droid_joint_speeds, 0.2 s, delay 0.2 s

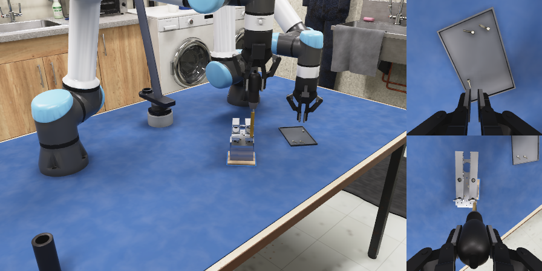R joints 32 13 86 98 88 -103, 468 10 272, -4 2 -100, 71 71 -1, 35. L joints -7 -2 138 135 90 116, 432 329 69, 0 0 -100, -84 -55 0, 10. Camera 1119 -760 592, -68 59 -44, 66 75 -1

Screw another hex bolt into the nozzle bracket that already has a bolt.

[0.00, 0.00, 0.00, 0.00, 0.00, 0.00, 1.00, 0.07, 0.06, -0.07, -0.02, 0.01, -0.58, 0.88]
